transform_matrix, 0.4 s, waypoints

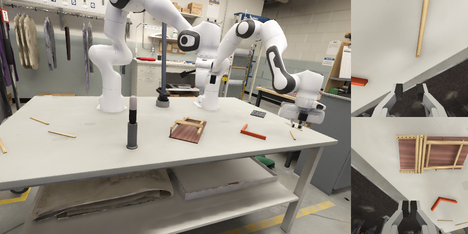R 549 0 236, 0 0 -100, -80 60 0, 3. L 656 538 89, -1 -1 -100, 62 79 -1, 22. Camera 1293 -425 406, -87 36 -33, 35 93 10
right matrix: -0.603 -0.798 0.002 0.549 -0.798 0.603 0.005 0.000 -0.005 0.001 -1.000 0.236; gripper: 0.003
left matrix: -0.787 0.617 -0.009 0.656 0.617 0.787 -0.006 0.538 0.003 -0.010 -1.000 0.089; gripper: 0.022

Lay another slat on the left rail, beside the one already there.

right matrix: -0.606 -0.795 -0.003 0.566 -0.795 0.606 -0.001 -0.153 0.003 0.002 -1.000 0.250; gripper: 0.006
left matrix: -0.743 0.669 -0.006 0.663 0.669 0.743 0.001 0.559 0.005 -0.004 -1.000 0.063
